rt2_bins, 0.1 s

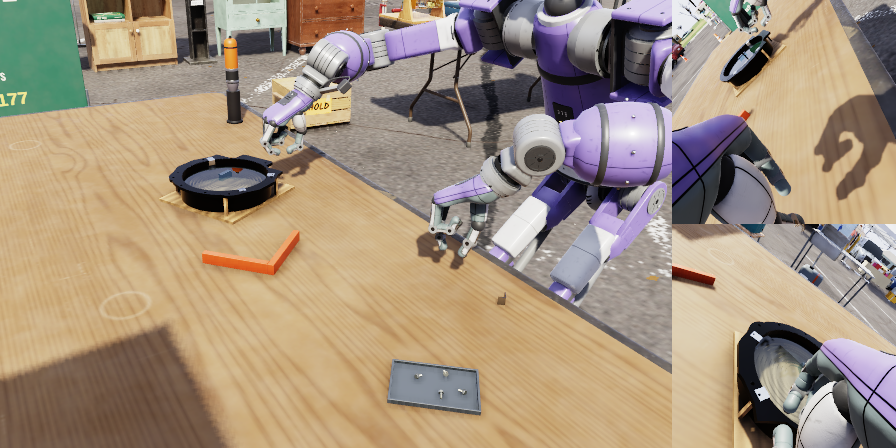R 591 -269 81, 5 0 -100, 100 -3 5, 5, tips 17 33 106, 18 62 108, 7 43 74, -10 40 66. L 513 191 61, 11 4 -99, -38 93 0, 10, tips 15 -29 125, 15 -64 126, 6 -43 74, -10 -40 66. Base. Camera 1132 815 531, -47 -76 -45, -85 52 2

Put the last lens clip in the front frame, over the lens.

0 128 128 128 128 128 128 241 128 128 128 128 128 128 128 128 128 128 128 128 126 144 127 129 127 148 254 128 122 127 129 134 127 128 128 126 128 128 127 128 128 128
